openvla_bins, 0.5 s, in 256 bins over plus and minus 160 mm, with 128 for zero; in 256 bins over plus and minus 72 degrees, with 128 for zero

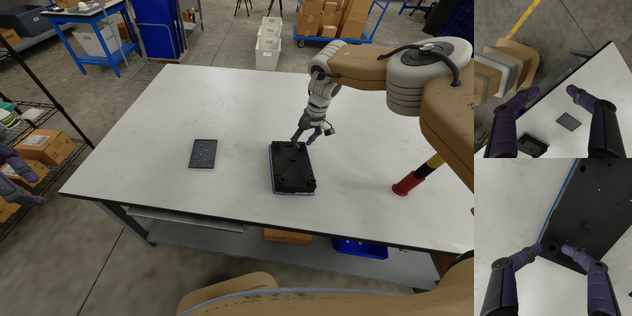R 241 -50 705, 0 63 77, -92 30 -24, 30, tips 0 -25 145, 0 21 145. L -370 53 349, -1 64 77, -65 -58 48, 44, tips 0 30 146, 0 -30 146. Base. Head -15 50. Camera 580, 0 -64 -77

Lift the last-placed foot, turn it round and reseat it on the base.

128 131 133 128 128 128 80 128 130 128 128 126 128 128 128 128 128 128 128 89 128 128 128 128 128 128 128 128 128 128 128
